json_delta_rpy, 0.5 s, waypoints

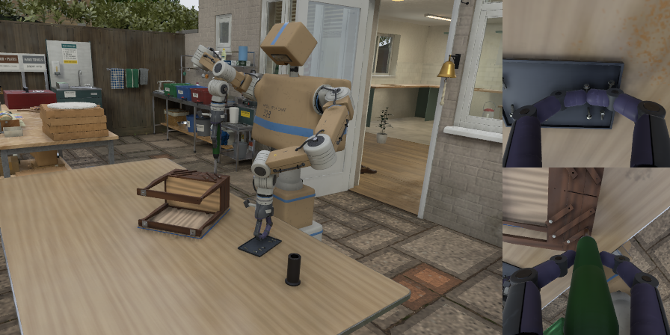R 322 -120 296, 1 -4 -100, -71 -71 2, 22, tips 0 -18 145, 0 21 145. L 328 241 7, 0 0 -100, -91 -41 0, 0, tips 0 8 129, 0 -6 129. Base. Camera 1124 1257 654, -56 -78 -28, -82 57 4

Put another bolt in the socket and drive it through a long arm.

{"right": {"position": {"x": -1.0, "y": -1.7, "z": -8.9}, "rotation": {"roll": -0.3, "pitch": 0.3, "yaw": 0.0}, "grip": 0.06, "thumb": {"thumb_x": 0.0, "thumb_y": 26.2, "thumb_z": -12.6}, "index": {"index_x": 0.0, "index_y": -40.3, "index_z": -21.9}}, "left": {"position": {"x": 0.4, "y": -0.4, "z": 11.2}, "thumb": {"thumb_x": 0.0, "thumb_y": -11.4, "thumb_z": -6.9}, "index": {"index_x": 0.0, "index_y": 15.9, "index_z": -11.0}}, "base": {"forward": 0.0, "left": -0.2, "turn_left": 0.0}}
